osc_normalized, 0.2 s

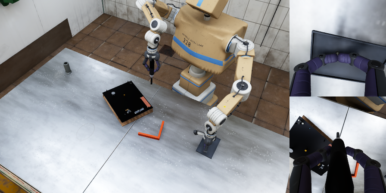R 400 -99 230, 1 1 -100, -47 88 0, 22, tips 0 -18 146, 0 20 146. L 482 415 1, 0 0 -100, -88 -47 0, 0, tips 0 7 129, 0 -6 130. Base. Camera 1239 671 1270, -47 -47 -75, -70 71 0

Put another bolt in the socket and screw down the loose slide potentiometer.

[0.000, 0.000, 0.000, 0.000, 0.000, 0.000, 0.89, 0.000, 0.000, 0.000, 0.000, 0.000, 0.000, 0.000, -0.002, 0.035, 0.000, 0.000, 0.000, 0.99, 0.000, -0.013, -0.009, 0.000, 0.021, -0.010, 0.000, 0.000, 0.000]
